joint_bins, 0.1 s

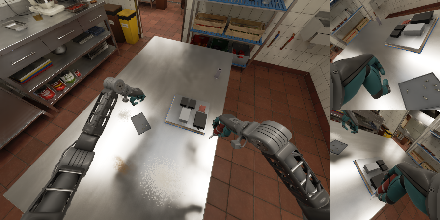R joints 7 52 -6 138 47 -87 30, 429 -254 970, -1 3 -100, 98 21 -1, 27, tips 16 24 124, 24 64 125, 6 66 126, -10 43 55. L joints 44 20 -27 76 47 -83 -25, 642 182 885, -9 10 -99, -68 72 13, 6, tips 17 -32 106, 18 -63 108, 6 -43 74, -10 -40 66. Torso joints 329. Base. Head 1 59. Camera 228 1 1478, 52 1 -85, 2 -100 0

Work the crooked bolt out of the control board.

128 128 128 128 128 128 128 31 128 128 128 128 128 128 128 128 128 128 128 128 130 127 128 124 130 126 124 17 128 128 128 128 128 128 128 128 128 128 128 128 128 128 128 128 128 128
